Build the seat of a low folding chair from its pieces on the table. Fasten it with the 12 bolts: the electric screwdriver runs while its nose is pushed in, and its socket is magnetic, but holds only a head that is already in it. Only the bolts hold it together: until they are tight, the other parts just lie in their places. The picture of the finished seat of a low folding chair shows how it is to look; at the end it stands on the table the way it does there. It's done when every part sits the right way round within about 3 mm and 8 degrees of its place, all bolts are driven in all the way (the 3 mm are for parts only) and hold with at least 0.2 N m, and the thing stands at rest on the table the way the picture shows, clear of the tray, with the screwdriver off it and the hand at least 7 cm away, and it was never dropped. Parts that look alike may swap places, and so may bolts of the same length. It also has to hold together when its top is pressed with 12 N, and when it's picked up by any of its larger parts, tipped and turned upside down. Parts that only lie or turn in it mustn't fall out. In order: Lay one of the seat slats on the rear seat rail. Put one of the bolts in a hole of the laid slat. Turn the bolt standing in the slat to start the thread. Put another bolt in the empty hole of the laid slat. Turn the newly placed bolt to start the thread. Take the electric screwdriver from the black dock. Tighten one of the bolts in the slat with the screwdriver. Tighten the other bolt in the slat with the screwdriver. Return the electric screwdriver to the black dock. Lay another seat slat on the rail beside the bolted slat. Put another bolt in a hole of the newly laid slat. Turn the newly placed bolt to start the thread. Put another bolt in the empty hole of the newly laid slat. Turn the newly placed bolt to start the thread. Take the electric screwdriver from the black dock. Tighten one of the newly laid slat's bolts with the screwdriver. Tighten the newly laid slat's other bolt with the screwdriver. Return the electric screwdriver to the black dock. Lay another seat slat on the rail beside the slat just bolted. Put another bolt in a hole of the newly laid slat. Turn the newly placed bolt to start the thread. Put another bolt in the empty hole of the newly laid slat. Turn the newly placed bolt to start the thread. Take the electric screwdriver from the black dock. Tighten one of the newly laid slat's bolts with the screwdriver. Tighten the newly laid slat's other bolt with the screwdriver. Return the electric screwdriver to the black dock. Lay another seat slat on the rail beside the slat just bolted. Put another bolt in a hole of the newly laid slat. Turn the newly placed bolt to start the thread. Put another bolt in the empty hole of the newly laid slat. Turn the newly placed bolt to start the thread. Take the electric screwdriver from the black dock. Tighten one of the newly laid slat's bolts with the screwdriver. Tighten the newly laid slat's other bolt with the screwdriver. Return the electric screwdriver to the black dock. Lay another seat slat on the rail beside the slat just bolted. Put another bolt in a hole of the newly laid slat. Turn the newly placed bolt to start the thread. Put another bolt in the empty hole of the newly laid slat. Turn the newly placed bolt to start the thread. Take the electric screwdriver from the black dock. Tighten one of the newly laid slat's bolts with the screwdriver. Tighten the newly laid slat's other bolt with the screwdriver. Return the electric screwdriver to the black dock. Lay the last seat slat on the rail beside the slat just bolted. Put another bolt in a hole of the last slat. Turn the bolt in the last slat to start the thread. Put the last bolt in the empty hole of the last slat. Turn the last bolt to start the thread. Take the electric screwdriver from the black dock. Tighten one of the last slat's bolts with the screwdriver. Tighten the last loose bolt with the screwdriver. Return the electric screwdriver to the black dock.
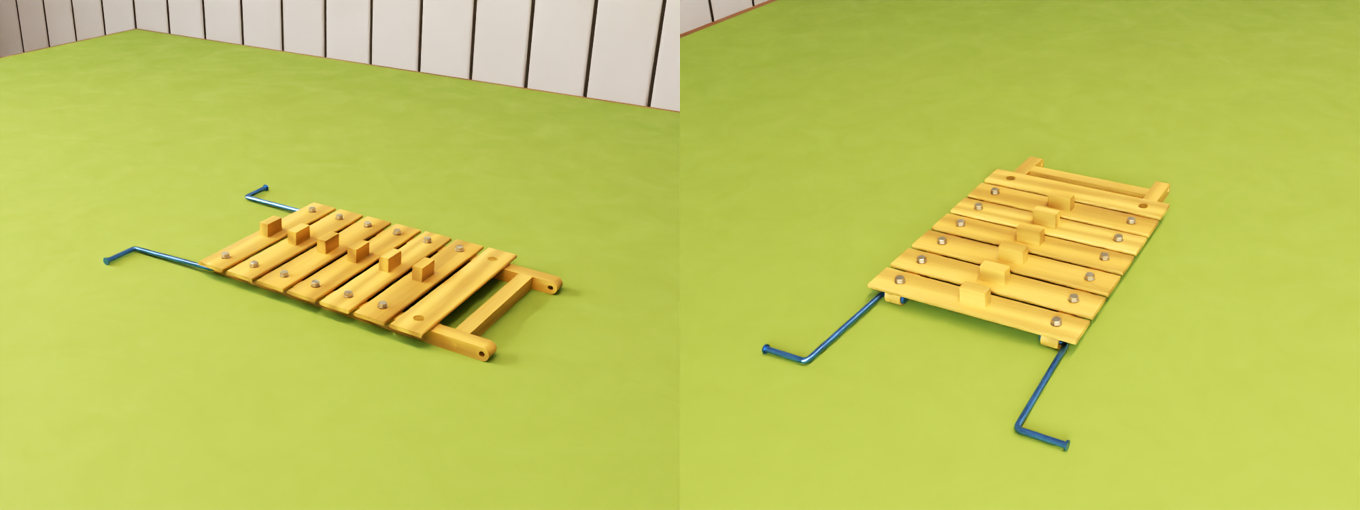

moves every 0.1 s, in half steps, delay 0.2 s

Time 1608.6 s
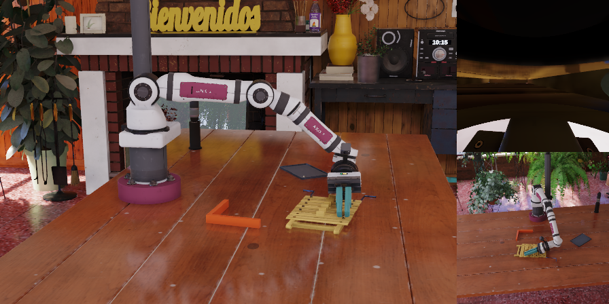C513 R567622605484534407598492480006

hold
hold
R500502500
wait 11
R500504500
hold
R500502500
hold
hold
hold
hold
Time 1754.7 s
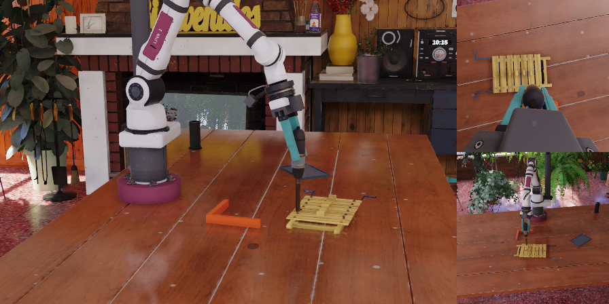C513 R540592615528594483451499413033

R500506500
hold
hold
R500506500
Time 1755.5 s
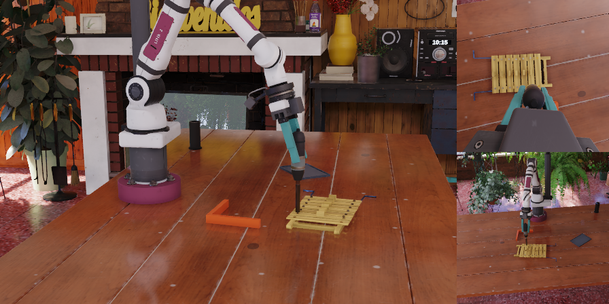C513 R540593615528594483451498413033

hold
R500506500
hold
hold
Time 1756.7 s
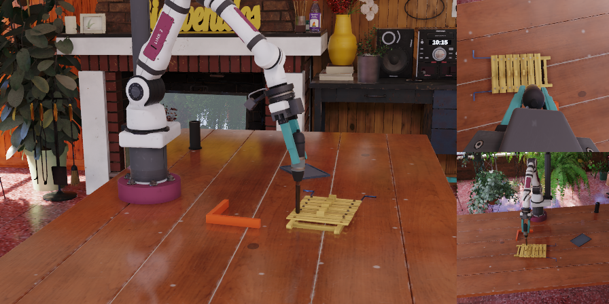C513 R540594615528594483451499413033

R500508500
hold
hold
hold
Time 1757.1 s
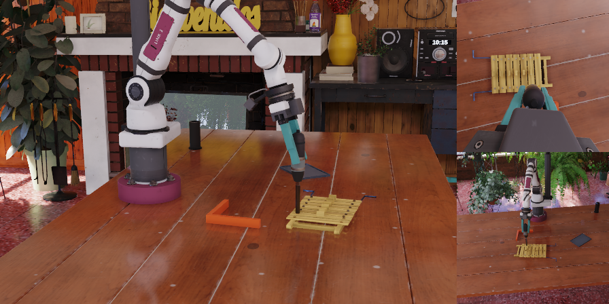C513 R540594615528594483451499413033

hold
hold
hold
R500508500
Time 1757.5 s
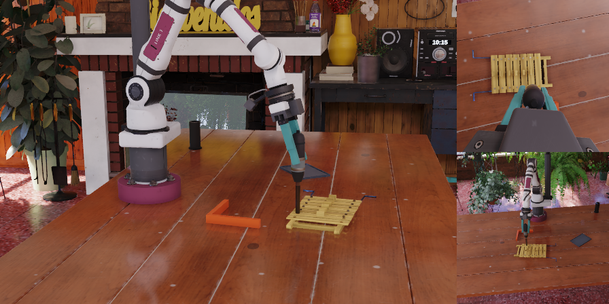C513 R540594615528594483451499413033

hold
hold
hold
hold
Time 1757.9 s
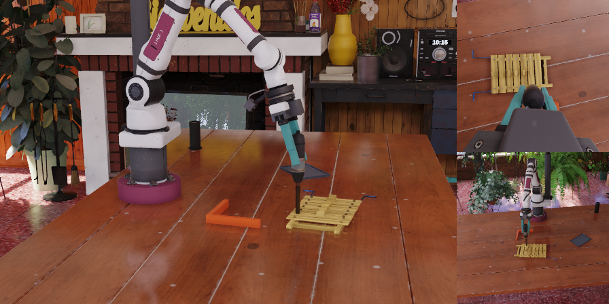C513 R540594615528594483451499413033

hold
hold
hold
R500508502
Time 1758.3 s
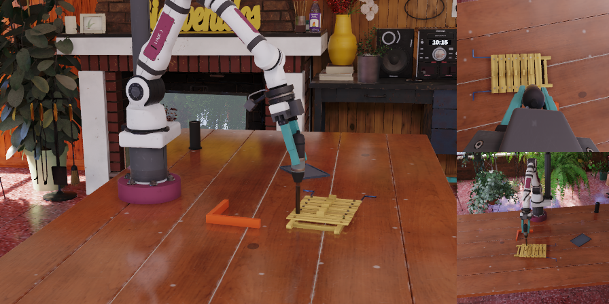C513 R540594615529594483452498412033

hold
R500506500
hold
R500508500
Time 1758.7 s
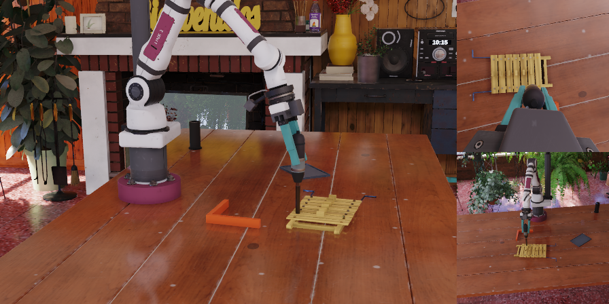C513 R540595615528594482451498413033

hold
hold
hold
hold
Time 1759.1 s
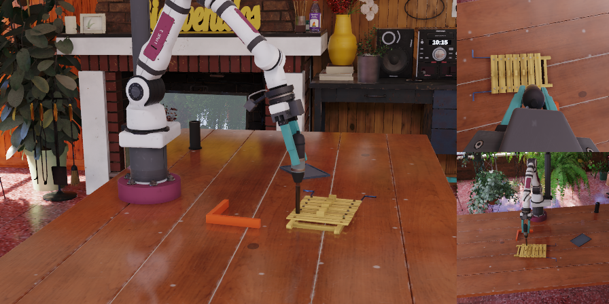C513 R540595615528594482451498413033

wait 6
R500506500
R500504500
R502500500
R504498499502500502500
R508498500501500506500
R514500501500500512500
R520502502499500516500
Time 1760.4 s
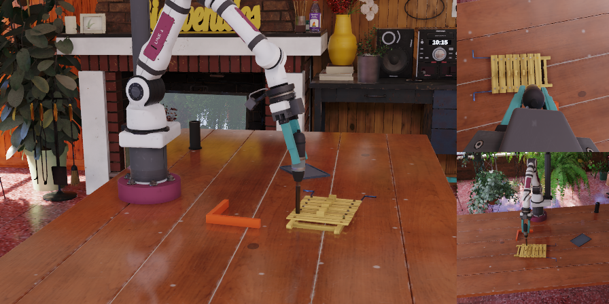C513 R541594615527595483451498413033

R524504503497500518500
R526504505497500516500
R527504505497500516500
R527504505497500516500
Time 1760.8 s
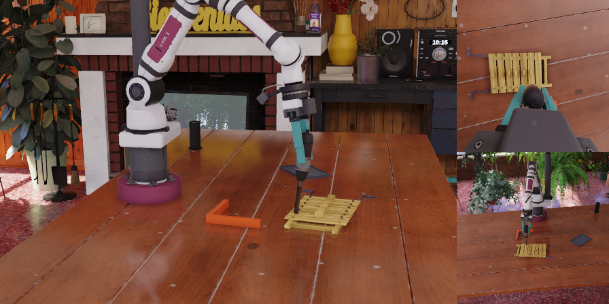C513 R544594615514597482452490413033

R526506503497500518500
R526506501497498518500
R528506503497498518500
R526506503497500516500
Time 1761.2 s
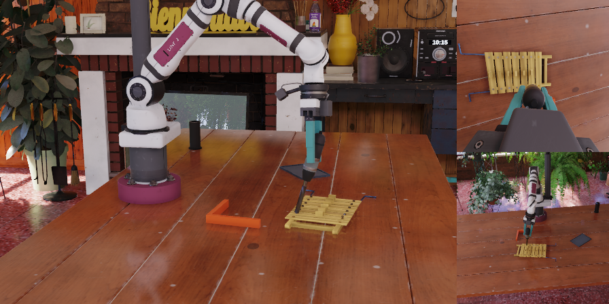C513 R550595617496598479454480413033

R520506502497500514500
R514504501498500510500
R510498502
R506492501
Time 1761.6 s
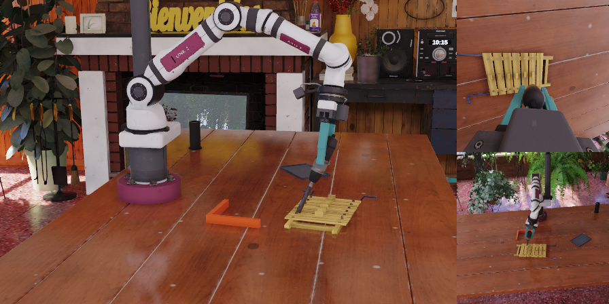C513 R555596617485596478457473414033

R506484501
R508478502
R511476498500500498500
R511478494502500492500
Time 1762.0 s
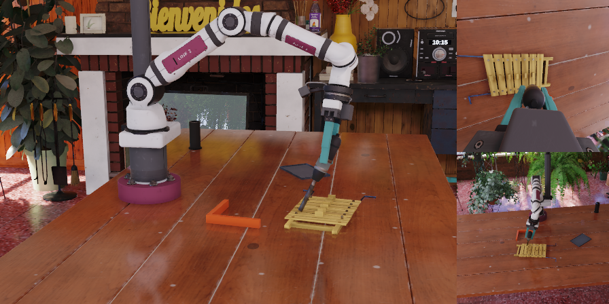C513 R556594617484596477457473414033

R513478486503498484500
R518478479502498478500
R522484474503498472500
R525488468505498466500
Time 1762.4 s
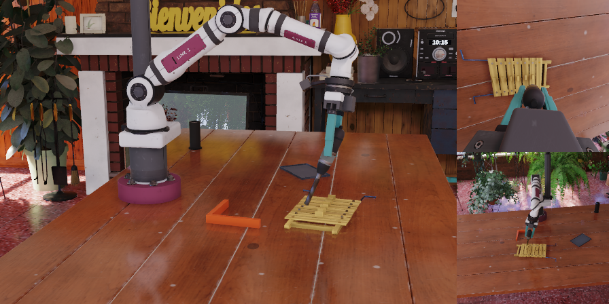C513 R559590615492597479456478413033

R523490466507498465500
R521492467506498469500
R516496473503498474500
R512502482502498480500
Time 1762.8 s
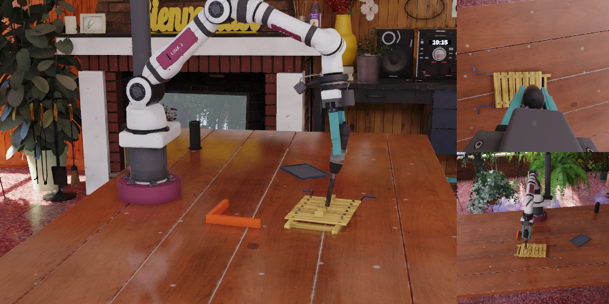C513 R564588609516597483454492412033

R506506491
R501510496501500496500
R500508498
R500504500
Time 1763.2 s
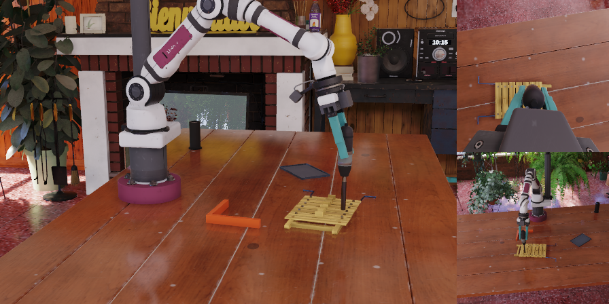C513 R566589605528595484454499411033

hold
R500500500
hold
hold
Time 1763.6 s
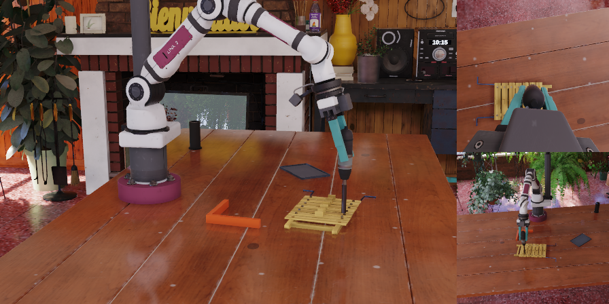C513 R566590605528595485454499411033

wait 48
R496502499
R492506498
R494508499
R498510500
R500510500
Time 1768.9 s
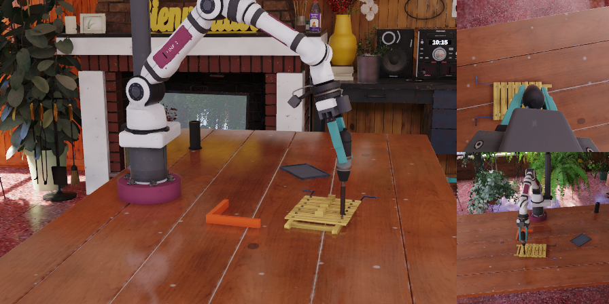C513 R565592605528595485454499411033

R500510502
R500510502
hold
hold
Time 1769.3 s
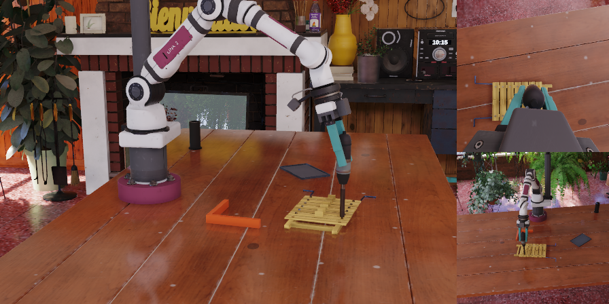C513 R565593605528595484454499411033

R500506500
R500508500
hold
hold
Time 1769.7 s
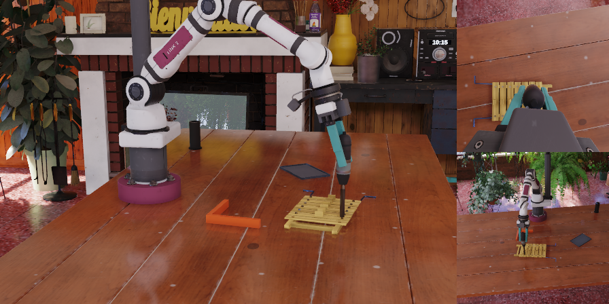C513 R565593605528595484454499411033

R500508500
hold
hold
hold
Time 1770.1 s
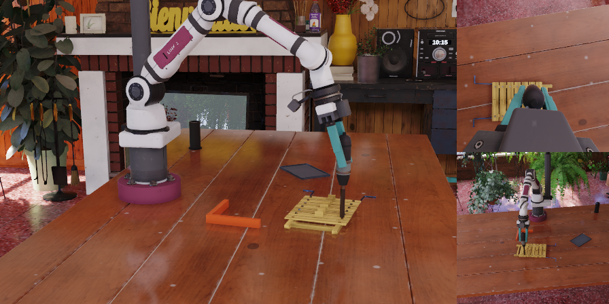C513 R565594605528595485454499411033

R500508500
hold
hold
R500508500
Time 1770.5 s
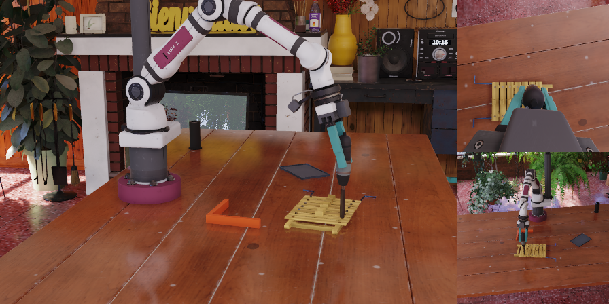C513 R565594605528595485454499411033

hold
hold
hold
R500508502
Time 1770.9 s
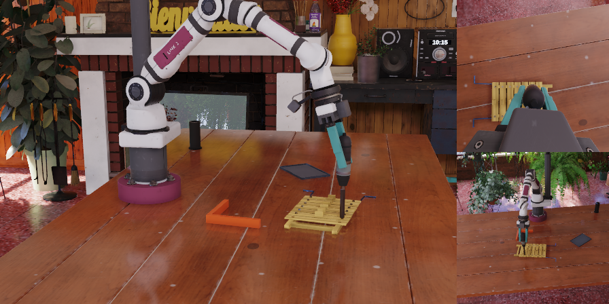C513 R565594605528595485454499411033

hold
R500508500
hold
hold
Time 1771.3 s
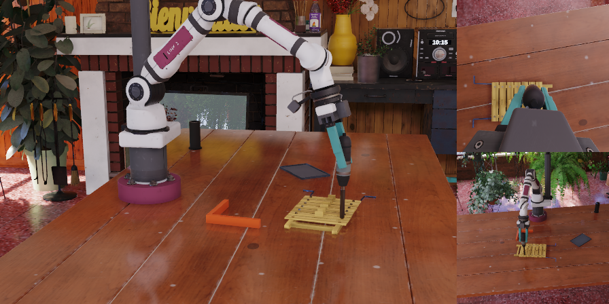C513 R565594605528595484454499411033

hold
R500510500
hold
hold
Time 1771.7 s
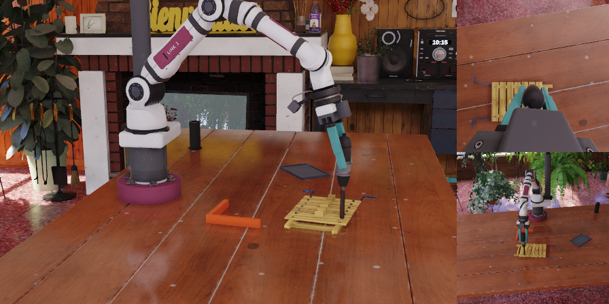C513 R565594605528595485454499411033

hold
hold
hold
hold
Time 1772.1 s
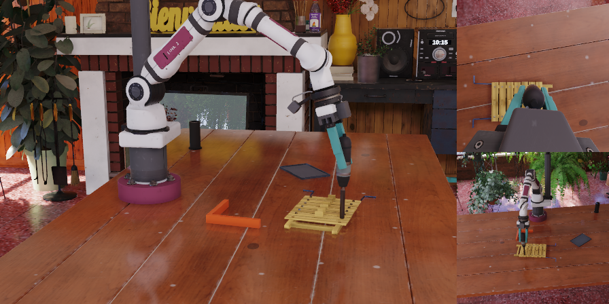C513 R565594605528595485454499411033

hold
hold
R500510502
hold
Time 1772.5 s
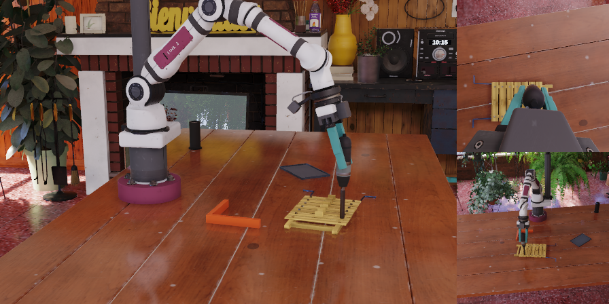C513 R565594605528595485454499411033

hold
R498508500
hold
hold
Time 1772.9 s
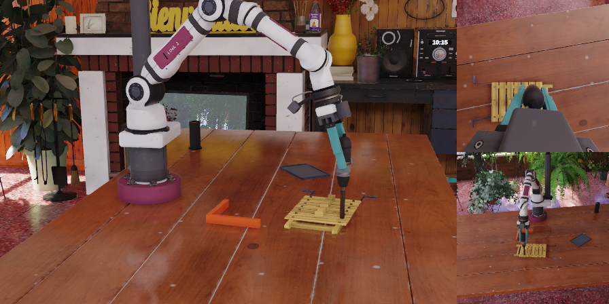C513 R565594605528595484454499411033

R500510500
hold
hold
hold
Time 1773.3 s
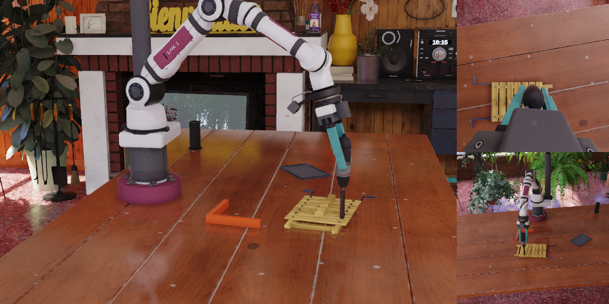C513 R565594605528595485454499411033

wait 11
R500506500
R498504500
R498500502498500500500
R499498504496500499500
R500498510492500500500
R500500518485500501500
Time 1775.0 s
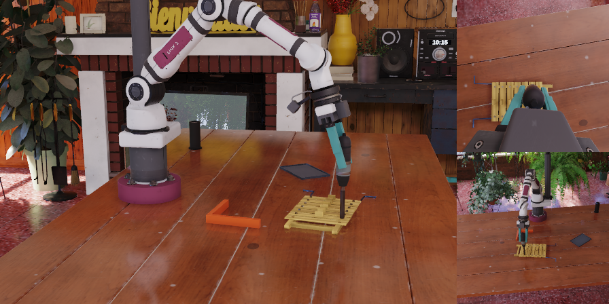C513 R565594605529594484454499411033

R502502523481500502500
R501502525481500502500
R499504526482500500500
R498504528484500501500
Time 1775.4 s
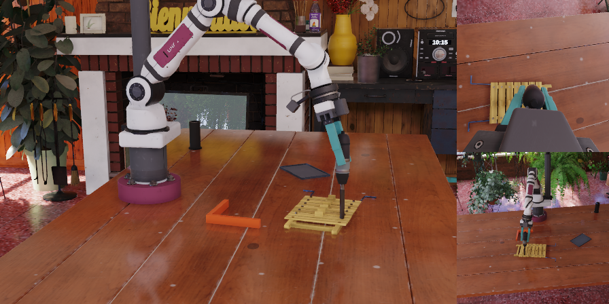C513 R565594609528592472454487412033

R500506529484500501500
R502508529484500501500
R502508529484498501500
R500508529485498501500
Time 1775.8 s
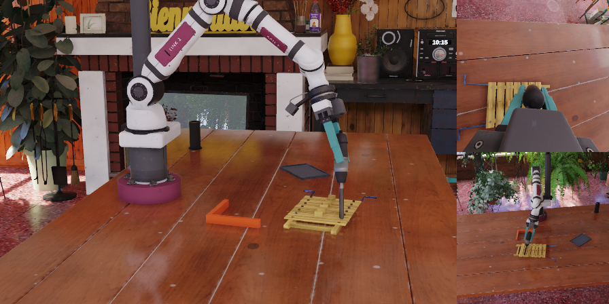C513 R566594614528586456453472416033

R499510524487500502500
R498506518490500500500
R499502514496500501500
R498496508
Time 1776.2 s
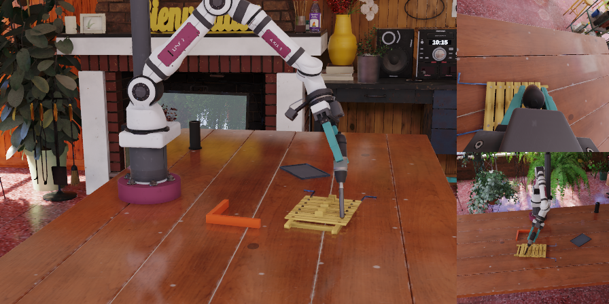C513 R566596618527580446454462420032

R499490506
R498482508
R498480508
R499484504
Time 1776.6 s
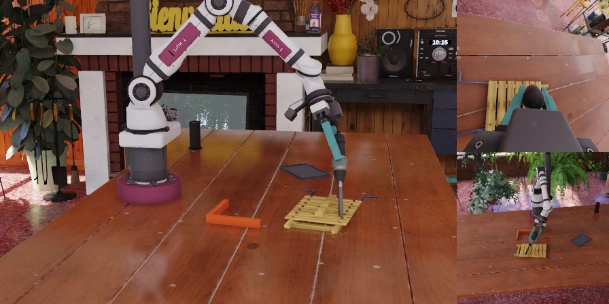C513 R566595621527579445454460421033

R500492502
R500496502
hold
hold
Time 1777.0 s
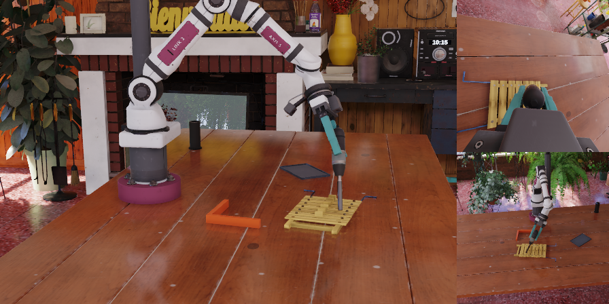C513 R565592622527579445454460421033

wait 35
R502498502
R502496511
R506496524500496500500
R509492538500494500500
R512490553502492502500
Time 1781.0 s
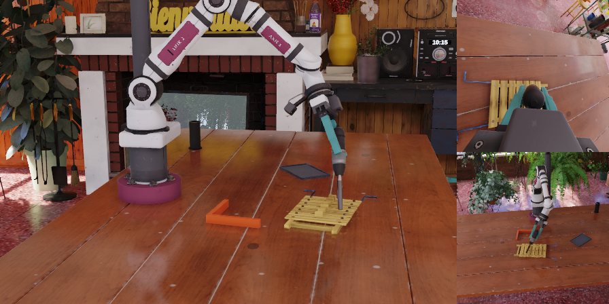C513 R566592623527579445454460421033

R513488570502488502500
R512488584502486502500
R511490590504484503500
R510492592504484503500
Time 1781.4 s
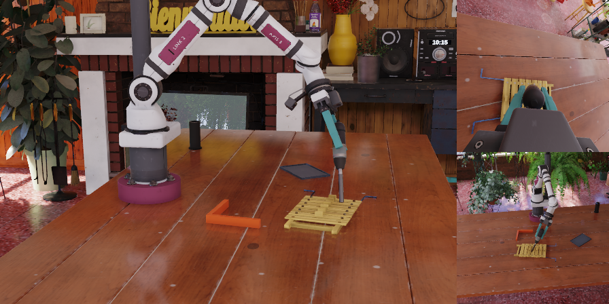C513 R568590636530579447461460417033

R506492591503482505500
R501488590505480505500
R496486591505480505500
R494484593505478505500
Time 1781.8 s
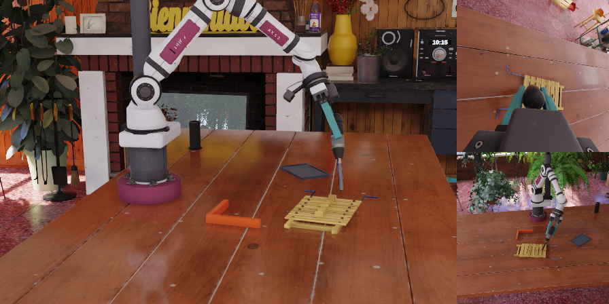C513 R570588655534582453473460412033

R492486592505478505500
R492488592505476505500
R488490593505476505500
R482490590505476505500
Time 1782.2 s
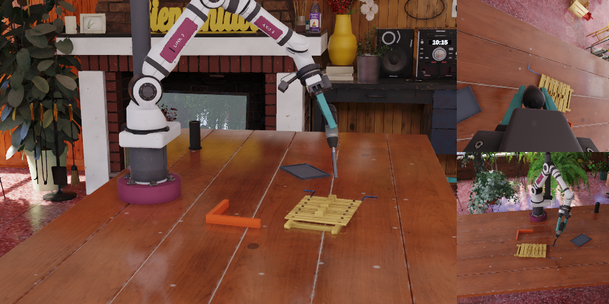C513 R568585675537584461488463408033

R478492589505474505500
R476494591505474505500
R478490591505474507500
R478486591505472507500
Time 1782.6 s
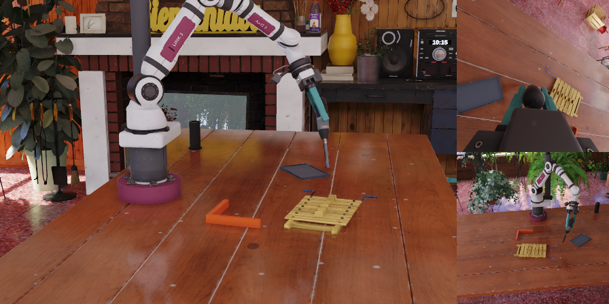C513 R565584694541587471507465406033

R476486591507472507500
R474488589507472505500
R471488584505472505500
R467488583505472507500
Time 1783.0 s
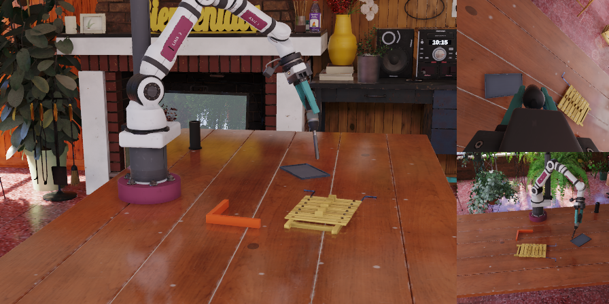C513 R561581711541589480524469408033

R463488584507472507500
R461490586507472505500
R455488583505472505500
R450486580505472507500
